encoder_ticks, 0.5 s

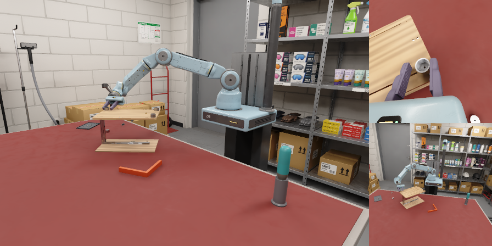R joints 50 67 7 66 54 70 35, 659 -388 189, 78 45 -43, 50 -87 0, 37. Torso joints 588. Base. Camera 1217 866 450, -65 -71 -26, -74 68 1
2618,2813,2130,2793,2657,2849,2442,37,588,0,0,2048

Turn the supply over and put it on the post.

2614,2763,2118,2813,2626,2868,2463,44,588,0,0,2048
